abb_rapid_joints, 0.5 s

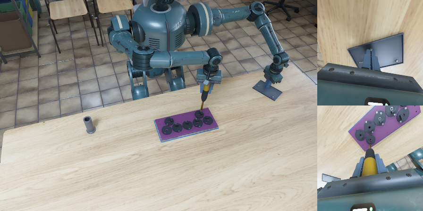R joints 104 -6 -98 82 -74 82 -69, 384 121 190, -1 1 -100, -42 -91 0, 30. L joints 31 93 -60 87 95 -61 -100, 318 591 15, 0 0 -100, 100 -6 0, 2. Torso joints 345. Base. Camera 1074 -352 1031, -61 20 -77, 31 95 1
T_ROB_R: MoveAbsJ [103.8,-6.0,-98.0,82.5,-74.5,82.4,-68.8], vmax, fine, tool0;
T_ROB_R: g_MoveTo 29.6;
T_ROB_L: MoveAbsJ [30.7,93.3,-59.7,86.7,94.8,-61.4,-100.4], vmax, fine, tool0;
T_ROB_L: g_MoveTo 1.6;
Set_torso [345.3];
Set_base [0.0,0.0,0.0];

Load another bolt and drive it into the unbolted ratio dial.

T_ROB_R: MoveAbsJ [103.5,-6.1,-98.3,82.3,-74.8,82.2,-68.9], vmax, fine, tool0;
T_ROB_R: g_MoveTo 0.0;
T_ROB_L: MoveAbsJ [30.7,93.1,-59.8,86.5,94.8,-61.3,-100.5], vmax, fine, tool0;
T_ROB_L: g_MoveTo 0.1;
Set_base [0.1,0.0,0.0];
